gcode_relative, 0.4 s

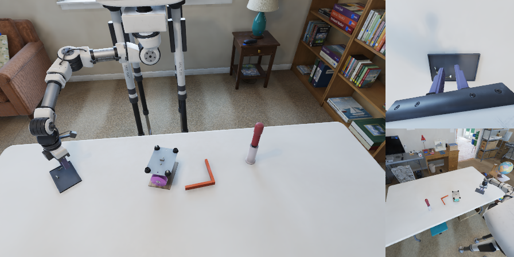R 685 -394 60, 1 -2 -100, 66 75 -1, 24. Base. Camera 1349 125 851, -72 6 -69, 9 100 -1

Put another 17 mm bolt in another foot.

G91 G1 X-10.8 Y-40.7 Z-20.5 A0.9 B1.0 C6.9 S24.3
